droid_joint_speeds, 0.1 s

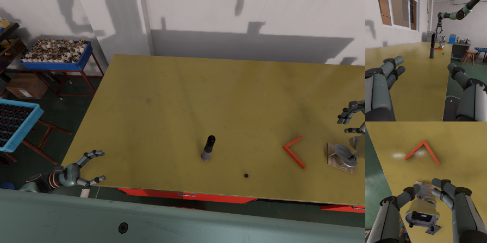R joints 40 45 53 33 -101 -25, 519 -607 248, 0 -1 -100, 100 -1 0, 22, tips 0 -20 146, 12 20 147, -12 19 147. L joints -20 41 57 144 -94 -43, 295 366 140, 41 -91 3, -91 -41 0, 89, tips 0 54 146, 12 -53 147, -12 -52 147. Torso joints 811. Base. Camera 121 15 799, 54 5 -84, 10 -100 1

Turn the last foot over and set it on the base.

[-0.10, 0.01, 0.23, 0.04, -0.10, 0.13, 0.82, 0.000, 0.000, 0.000, 0.000, 0.000, 0.000, 0.000, 0.000, 0.000, 0.12, -0.02, -0.21, -0.04, -0.15, -0.02, 0.29, 0.000, 0.000, 0.000, 0.000, 0.000, 0.000, 0.000, 0.000, 0.000, 0.000, 0.000, -0.006, 0.00]
